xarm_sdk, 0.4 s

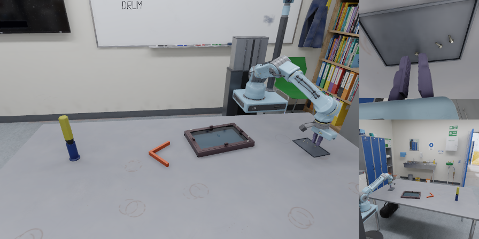R 723 23 797, 0 0 -100, -97 -22 0, 14. Base. Camera 1537 -765 1414, -87 11 -48, 12 99 0
arm.set_servo_cartesian([722.8, 22.6, 797.2, 179.9, 0.3, -77.1])
arm.set_gripper_position(165)
base.move(0.0, 0.0, 0.0)

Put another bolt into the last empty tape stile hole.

arm.set_servo_cartesian([722.7, 22.6, 803.8, 179.9, 0.2, -77.1])
arm.set_gripper_position(158)
